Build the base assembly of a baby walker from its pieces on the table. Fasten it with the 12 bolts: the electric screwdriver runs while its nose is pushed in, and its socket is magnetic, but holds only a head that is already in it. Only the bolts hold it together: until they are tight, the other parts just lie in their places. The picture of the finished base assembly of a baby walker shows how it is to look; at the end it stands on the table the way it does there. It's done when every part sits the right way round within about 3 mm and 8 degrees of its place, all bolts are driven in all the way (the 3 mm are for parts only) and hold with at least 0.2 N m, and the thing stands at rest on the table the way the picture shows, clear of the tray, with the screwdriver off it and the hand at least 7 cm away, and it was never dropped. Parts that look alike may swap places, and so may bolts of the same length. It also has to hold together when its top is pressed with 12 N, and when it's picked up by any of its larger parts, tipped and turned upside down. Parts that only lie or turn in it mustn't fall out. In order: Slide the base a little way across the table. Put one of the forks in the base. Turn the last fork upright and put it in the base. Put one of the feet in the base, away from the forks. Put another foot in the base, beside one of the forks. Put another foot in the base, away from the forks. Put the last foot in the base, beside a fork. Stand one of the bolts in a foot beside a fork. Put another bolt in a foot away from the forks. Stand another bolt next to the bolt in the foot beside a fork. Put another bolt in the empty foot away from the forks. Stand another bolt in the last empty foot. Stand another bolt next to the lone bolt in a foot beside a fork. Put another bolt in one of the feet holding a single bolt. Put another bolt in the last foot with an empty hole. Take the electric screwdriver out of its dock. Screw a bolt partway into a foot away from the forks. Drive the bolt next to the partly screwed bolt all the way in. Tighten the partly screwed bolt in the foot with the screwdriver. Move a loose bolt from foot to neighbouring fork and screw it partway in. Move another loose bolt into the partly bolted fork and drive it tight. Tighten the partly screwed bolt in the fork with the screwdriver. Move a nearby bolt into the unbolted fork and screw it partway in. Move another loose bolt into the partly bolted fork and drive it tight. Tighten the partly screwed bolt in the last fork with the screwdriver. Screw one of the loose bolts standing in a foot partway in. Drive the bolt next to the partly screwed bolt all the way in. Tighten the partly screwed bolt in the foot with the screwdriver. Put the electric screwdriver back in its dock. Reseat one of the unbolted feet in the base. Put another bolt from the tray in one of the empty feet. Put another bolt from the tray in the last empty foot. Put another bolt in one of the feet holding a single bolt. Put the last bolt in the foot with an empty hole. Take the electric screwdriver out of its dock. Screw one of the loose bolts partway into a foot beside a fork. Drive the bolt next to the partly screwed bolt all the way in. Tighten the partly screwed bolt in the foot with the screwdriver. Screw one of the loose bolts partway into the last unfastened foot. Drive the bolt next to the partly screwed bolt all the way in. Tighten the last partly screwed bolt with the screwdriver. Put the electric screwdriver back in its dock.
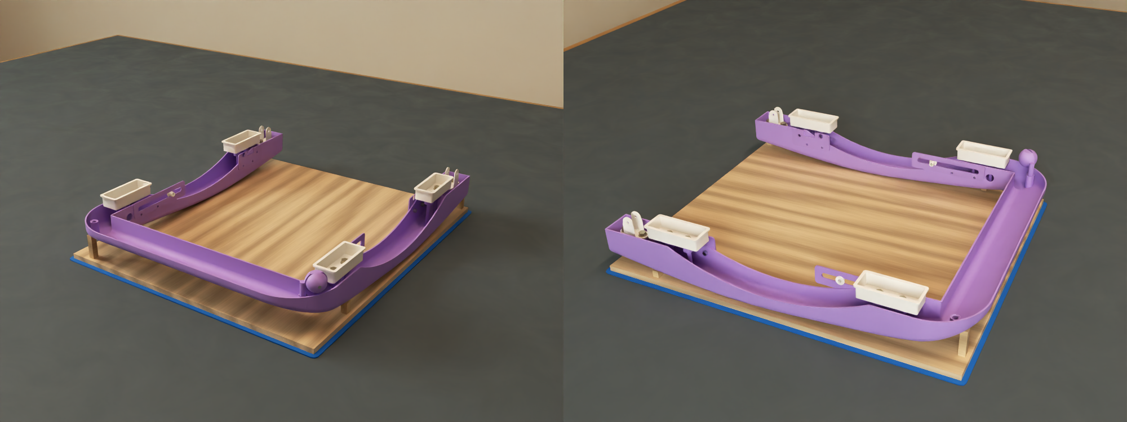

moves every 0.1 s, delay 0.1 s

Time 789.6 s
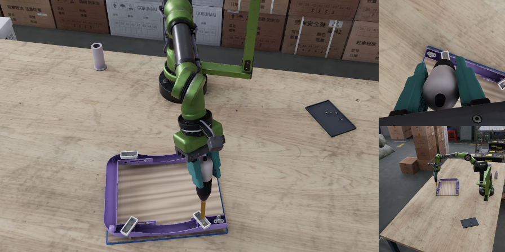C546 R509685388517595474418499443036e492631480

hold
hold
hold
Re507499501
hold
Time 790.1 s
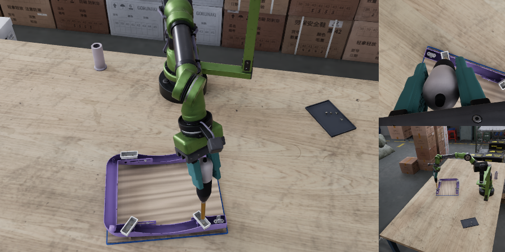C546 R509685388517595475418499443036e492631480

hold
hold
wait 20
R501501500
R501504500499500500500
R502508499
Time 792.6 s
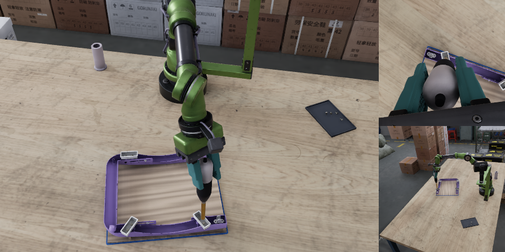C546 R509686388517595474418499443036e494631480

R501508499
R501507500
R500504501
hold
R500499500
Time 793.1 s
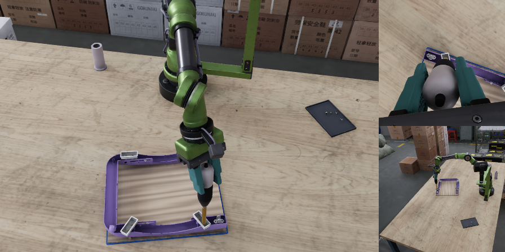C546 R510690388517595474418499443036e494631480

hold
hold
Re505500500
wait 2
R499499500
hold
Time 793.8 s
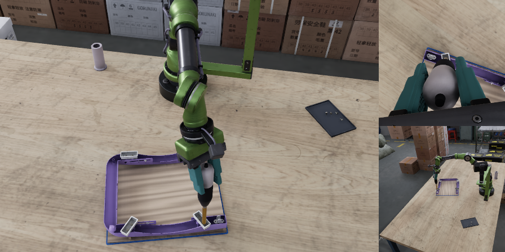C546 R510690387517595474418499443036e496631480

hold
R500500500
R500501500
hold
R500500500
hold
R500501500
hold
